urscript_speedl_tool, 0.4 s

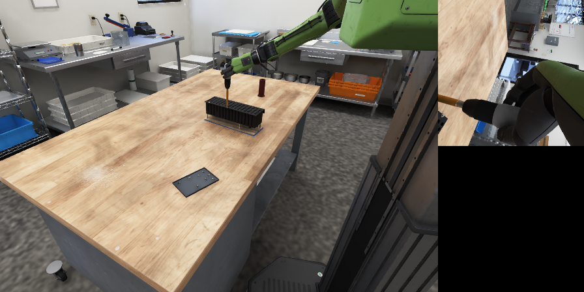R 39 328 1137, -60 50 62, -72 -1 -69, 26, tips 15 24 124, 24 66 126, 5 65 125, -10 43 56. Base. Camera 606, 0 54 84, 100 0 0

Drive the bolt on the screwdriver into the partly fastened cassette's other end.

speedl(in_tool([0.007, 0.001, -0.001, 0.03, -0.01, 0.03]), a=5)
rq_move(224)
set_thumb([0.000, 0.000, 0.000])
set_index([0.000, 0.000, 0.000])
set_middle([0.000, 0.000, 0.000])
set_ring([0.000, 0.000, 0.000])
set_base([0.000, 0.000, 0.000])
